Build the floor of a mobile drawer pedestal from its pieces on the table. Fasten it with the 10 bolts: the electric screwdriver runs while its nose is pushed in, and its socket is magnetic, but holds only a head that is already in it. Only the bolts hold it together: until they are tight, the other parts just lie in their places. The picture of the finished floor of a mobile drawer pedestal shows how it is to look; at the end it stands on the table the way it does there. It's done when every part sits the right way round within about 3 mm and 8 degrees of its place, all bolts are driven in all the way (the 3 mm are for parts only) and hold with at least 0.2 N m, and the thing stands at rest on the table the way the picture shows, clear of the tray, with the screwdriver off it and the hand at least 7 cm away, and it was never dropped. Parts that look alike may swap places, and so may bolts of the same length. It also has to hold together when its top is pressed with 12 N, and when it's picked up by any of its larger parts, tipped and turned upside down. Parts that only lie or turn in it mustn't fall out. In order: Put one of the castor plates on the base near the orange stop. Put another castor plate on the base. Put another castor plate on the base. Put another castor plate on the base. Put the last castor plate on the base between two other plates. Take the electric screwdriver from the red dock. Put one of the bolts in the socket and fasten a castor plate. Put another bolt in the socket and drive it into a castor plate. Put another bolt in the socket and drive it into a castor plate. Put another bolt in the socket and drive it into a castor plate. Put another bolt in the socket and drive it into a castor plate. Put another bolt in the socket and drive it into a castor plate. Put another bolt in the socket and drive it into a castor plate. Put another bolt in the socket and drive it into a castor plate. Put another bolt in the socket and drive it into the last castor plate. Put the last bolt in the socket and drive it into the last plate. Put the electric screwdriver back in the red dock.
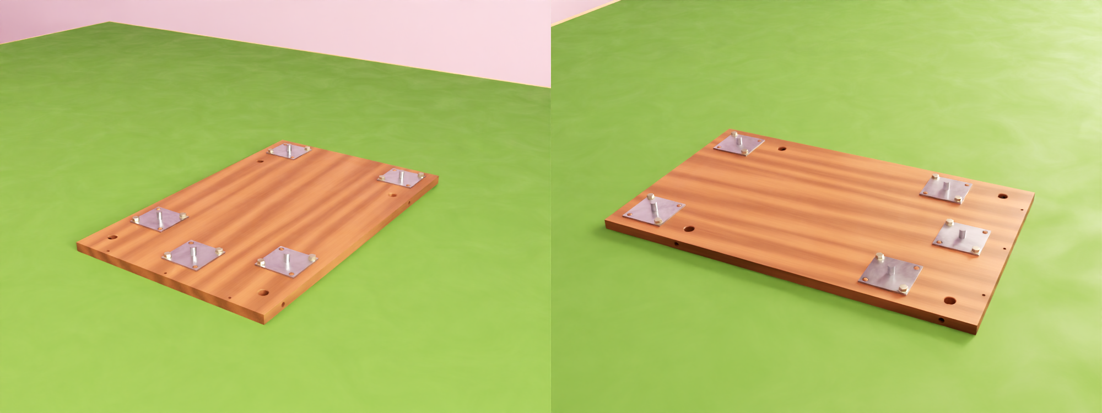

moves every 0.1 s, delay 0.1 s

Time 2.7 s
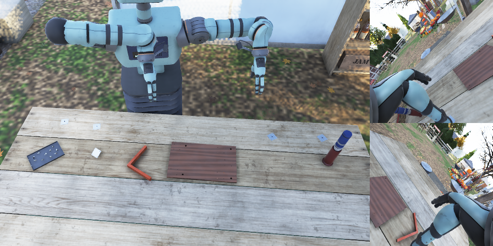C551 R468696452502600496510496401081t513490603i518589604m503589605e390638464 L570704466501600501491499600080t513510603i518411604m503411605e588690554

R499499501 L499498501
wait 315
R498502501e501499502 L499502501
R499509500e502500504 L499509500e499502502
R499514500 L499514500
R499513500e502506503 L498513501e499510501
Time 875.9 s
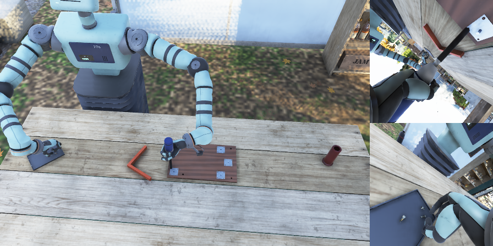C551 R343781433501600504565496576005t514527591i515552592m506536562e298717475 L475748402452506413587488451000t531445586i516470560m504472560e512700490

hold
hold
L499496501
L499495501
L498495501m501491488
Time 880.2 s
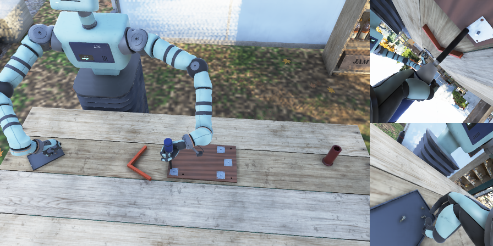C551 R343781433502600504565496576005t514527591i515552592m506536562e298717475 L475750402452507413587488452000t531445586i516470560m505472560e512701489

hold
hold
Lm499491488
hold
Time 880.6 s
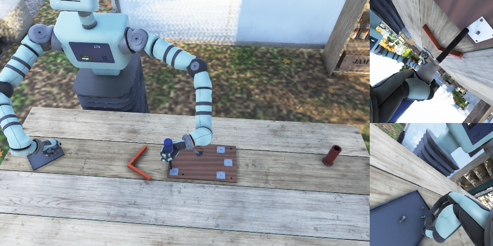C551 R343781433502600504565496576005t514527591i515552592m506536562e298717475 L475750402452507413587488452000t531445586i516470560m505472560e512701489

hold
hold
hold
hold
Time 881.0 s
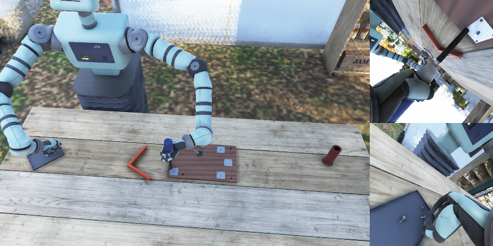C551 R343781433502600504565496576005t514527591i515552592m506536562e298717475 L475750402452507412587488452000t531445586i516471560m504472560e512701489

Lm500491488
hold
hold
Lm501491488
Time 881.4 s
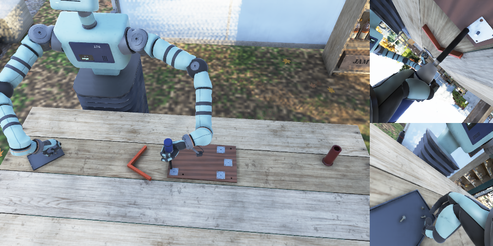C551 R343781433502600504565496576005t514527591i515552592m506536562e298717475 L475750402452507412587488452000t531445586i516470560m504472560e512701489

hold
Lt498492495
hold
hold
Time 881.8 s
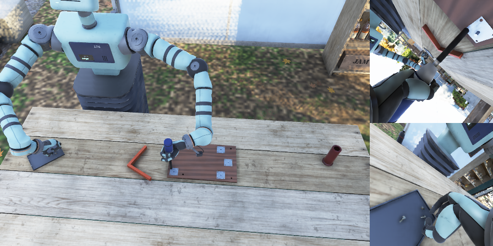C551 R343781433502600504565496576005t514527591i515552592m506536562e298717475 L475750402452507413587488452000t531445586i516470560m505472560e512701489

L496501501499500497500e497498496
L491501500500500492500
L485502499502500488500
L481505498502500484500
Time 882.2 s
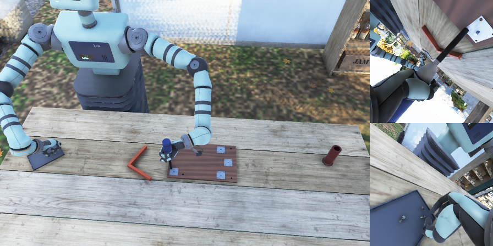C551 R343781433502600504565496576005t514527591i515552592m506536562e299717475 L473750402453510413586483452000t531445586i516470560m505472560e512698489

L480505498502501482500m500491488
L480506498503501482500
L485504499502500486500
L492501500501500491500
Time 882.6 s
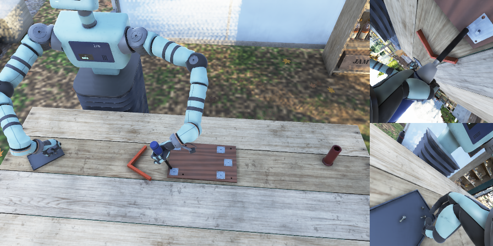C551 R343781433502600504565496576005t514527591i515552592m506536562e299717475 L465754400457526413579464450000t531445586i516470560m505472560e511692487

L499495501500501498500m499491488
L505489502499501505500
L513486506498500511500
L518484511497500516500
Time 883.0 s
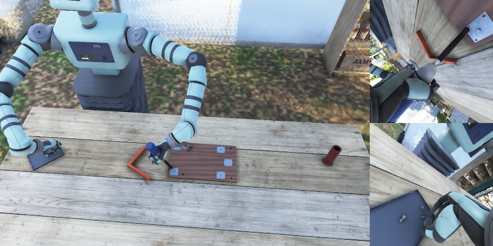C551 R343781433501600504565496576005t514527591i515552592m506536562e298717475 L464753400458528413577461450000t531445586i516470560m504472560e511690487

L521484511497500519500
L521487508497500519500
L516491504497500514500
L510494502497500509500m500491488
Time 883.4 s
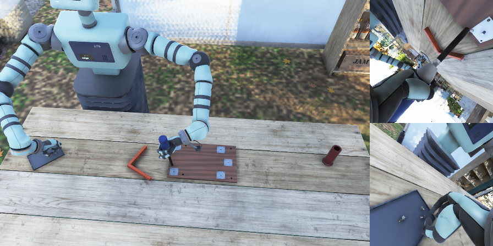C551 R343781433501600504565496576005t514527591i515552592m506536562e298717475 L473747404453512413585481452000t531445586i516470560m504472560e514694492

L505496502498500505500
hold
hold
hold
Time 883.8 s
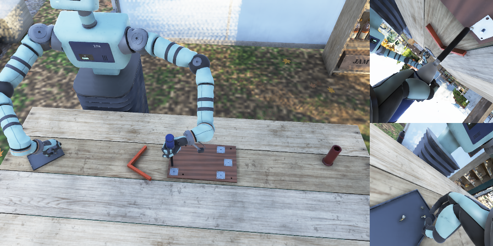C551 R343781433501600504565496576005t514527591i515552592m506536562e298717475 L476745404452505412587487452000t531445586i516470560m504472560e514697492

L499498501501500500500
hold
Lm501491488
Li501493484
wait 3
Lt497492495m500491488
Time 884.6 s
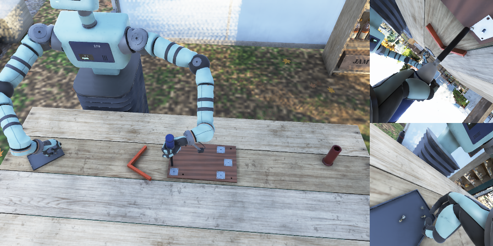C551 R343781433501600504565496576005t514527591i515552592m506536562e298717475 L476746404452506412587488452000t530445586i516470560m505472560e514697492

hold
hold
hold
Lm499491488
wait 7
Lm500491488
Lt498492495
hold
hold
Li502493483
Lm501491488
hold
hold
Lt498492495
hold
hold
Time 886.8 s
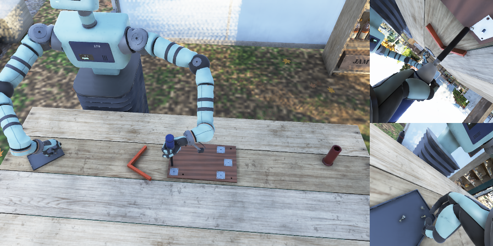C551 R343781433501600504565496576005t514527591i515552592m506536562e298717475 L476746404452506412587488452000t531445586i517470560m505472560e514697492

Lm499491488
hold
hold
Li501493484
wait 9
Lm500491488
hold
hold
hold
hold
hold
Li500493483
hold
hold
hold
hold
Li501493483
hold
hold
hold
Lm501491488
hold
hold
hold
hold
Lm500491488
Li502493483
hold
hold
Lm499491488
hold
hold
hold
hold
Li501493484
hold
hold
hold
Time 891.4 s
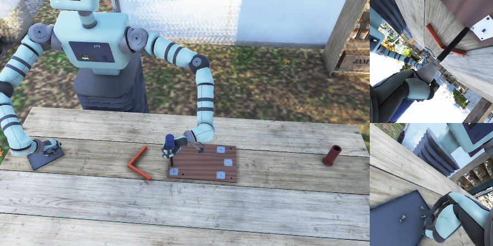C551 R343781433501600504565496576005t514527591i515552592m506536562e298717475 L476746404452506412587488452000t531445586i517470560m504472560e514697492

hold
hold
Lm500491488
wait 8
L496493502
L493486504
L489476506500502499500i500493483m501491488e502485503
L485467507499503499500
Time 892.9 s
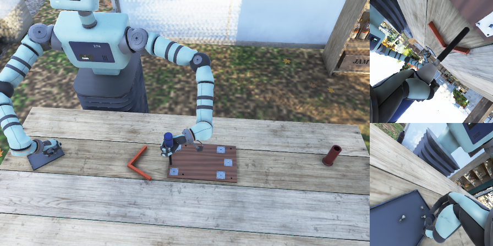C551 R343781433501600504565496576005t514527591i515552592m506536562e298717475 L474742405452506412587488452000t531445586i517470560m504472560e514696493

L479467509500505500500
L472471510500507500500
L465479512500508499500
L458486515501509500500i501493483m500491488
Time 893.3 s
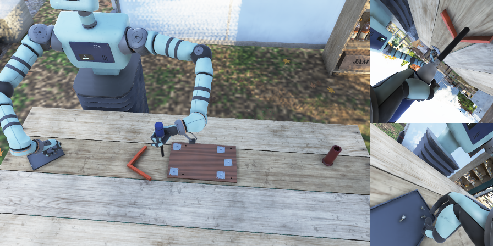C551 R343781433502600504565496576005t514527591i515552592m506536562e298717475 L464730409445505416583487445000t531445586i516470560m505472560e516688496

L455489517501509500500e496495493
L454489518500509500500
L455489518500509500500
R499500502500501500500 L457491518500509499500m499491488
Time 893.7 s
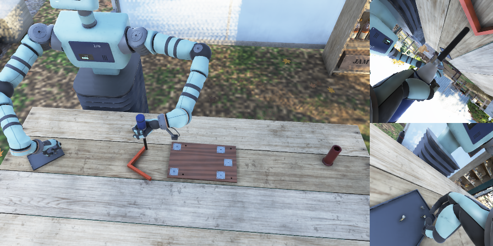C551 R343781433502600504565496576005t514527591i515552592m506536562e299717475 L444726416435505424575487435000t531445586i516470560m505472560e515685495

R498501502t500499500i499502500 L458491517500509499500
R497503503 L457491516501509500500
R496505504 L457492517501509500500e489500482
R496506503 L457493519500509500500
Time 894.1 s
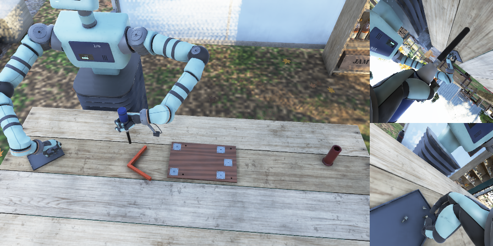C551 R342783433501600504566496575006t514526591i515553592m506536562e298718475 L425723423426505433566487426000t531445586i516470560m504472560e512686491

R498505502 L457492518500508499500
R500504502 L459492516501506499500
R500503501 L467493513501505500500
R499501501 L478494511500503500500
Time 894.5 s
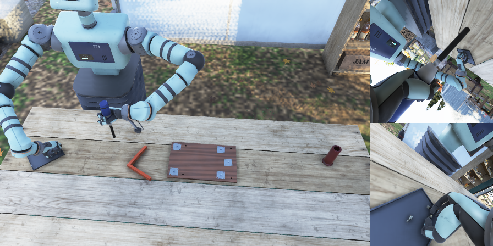C551 R342786434502600504566496575007t514526591i515554592m506536562e298719476 L407720431419505442558488419000t531445586i516470560m504472560e507686484

L489496507i502493483
hold
L499498501m500491488
R500499501
hold
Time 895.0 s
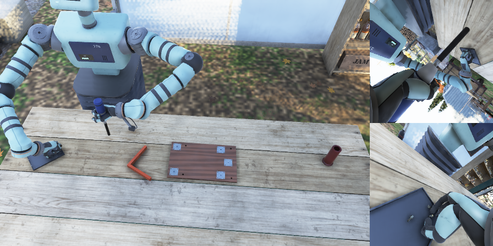C551 R342786434501600504566496575007t514526591i515553592m506536562e298720476 L402719433418505443556487418000t531445586i517470560m504472560e506687481

Rt500504500i500496500
Rt500505500i500495500
Ri501495500
Rt500503500i500495500
Rt500502500i500495500 Lm501491488
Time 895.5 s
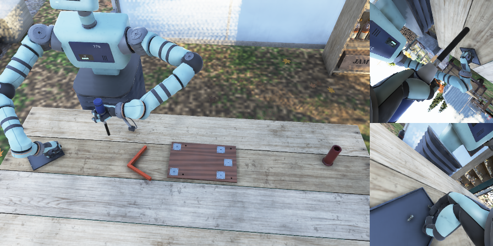C551 R342786434501600504566496575000t514530591i515549592m506536562e298720476 L402720433418505443556487418000t531445586i517470560m504472560e505687481

Rt500502500i500495500 Li501493484
Rt500504500i500496500
hold
Rt500500499i500499500
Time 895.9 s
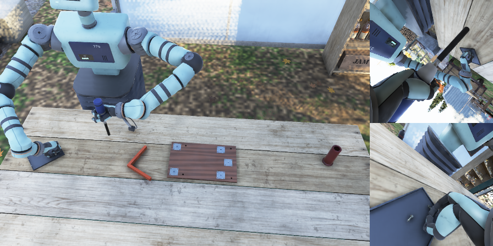C551 R342786434501600504566496575000t514533591i516544592m506536562e298720476 L402720433418505443556487418000t531445586i517470560m505472560e505687481

Rt500500499i500498499m500500499 Lm500491488
Rm500500498
Rt500502499 Lm499491488
Rm500500498
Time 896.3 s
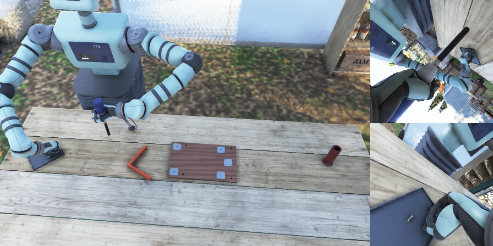C551 R342786434501600504566496575000t514532590i516543592m506536560e298720476 L402720433418505443556487418000t531445586i517470560m505472560e505687481

hold
hold
hold
hold
hold
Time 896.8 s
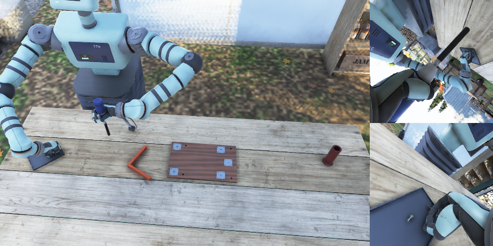C551 R342786434501600504566496575000t514532590i516543592m506536559e298720476 L402720433418505443556487418000t531445586i517470560m504472560e505687481

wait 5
Lt497492495
Ri501498499
hold
Li501493483
hold
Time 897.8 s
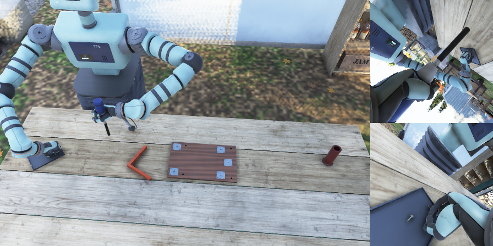C551 R342786434501600504566496575000t514533590i517543592m506536559e298720476 L402720433418505443556487418000t530445586i516470560m504472560e505687481

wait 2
Rt501502499i500497498
Rm500500499 Lm501491488
R500497501499500499500t501503499m500500498
R499495501497500497500
